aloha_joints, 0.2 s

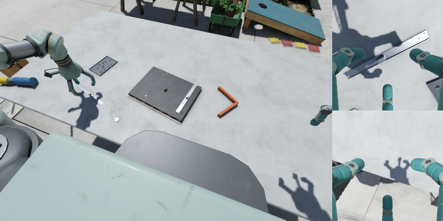R joints 121 68 -111 122 -112 110 -65, 383 -343 1029, -1 0 -100, -16 -99 0, 79, tips 0 -48 146, 41 24 146, -41 24 146. L joints 77 79 -99 81 -112 81 52, 401 585 815, 0 -1 -100, 30 95 0, 77, tips 0 46 146, 40 -23 146, -40 -23 146. Torso joints 358. Base. Head 20 59. Camera 89 24 1377, 49 18 -85, 34 -94 0
[1.342, 1.371, -1.720, 1.420, -1.958, 1.406, 0.913, 0.54, 0.000, 0.046, 0.146, 0.040, -0.023, 0.146, -0.040, -0.023, 0.146, 2.113, 1.186, -1.946, 2.126, -1.955, 1.921, -1.128, 0.56, 0.000, -0.048, 0.146, 0.041, 0.024, 0.146, -0.041, 0.024, 0.146, 0.358, 0.000, 0.000, 0.000, 0.348, 1.021]

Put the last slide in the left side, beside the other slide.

[1.325, 1.366, -1.722, 1.417, -1.950, 1.383, 0.923, 0.40, 0.000, 0.036, 0.138, 0.029, -0.017, 0.136, -0.030, -0.017, 0.136, 2.113, 1.185, -1.946, 2.126, -1.956, 1.922, -1.128, 0.56, 0.000, -0.047, 0.147, 0.042, 0.024, 0.146, -0.041, 0.024, 0.146, 0.358, 0.000, 0.000, 0.000, 0.345, 1.021]
